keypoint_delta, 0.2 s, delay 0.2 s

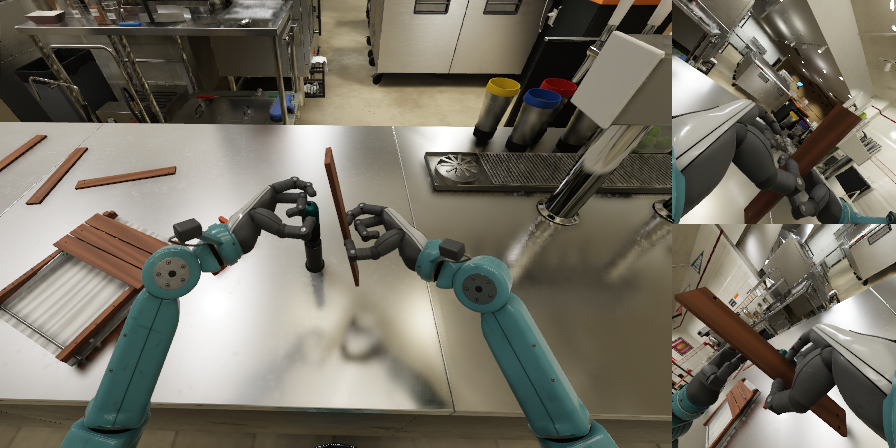R 10 367 309, -98 17 1, 1 2 100, 20, tips 17 22 107, 17 70 107, 6 45 63. L -28 315 320, 100 1 2, 2 0 -100, 30, tips 16 -16 107, 16 -78 107, 6 -44 74. Base. Head 0 48. Camera 592, 0 74 67, 100 0 0

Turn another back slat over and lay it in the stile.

R493498512497460512496459482t501510497i501490497m500500500 L502502500501497494501497503t500500500i500500500m500500499 B500500500
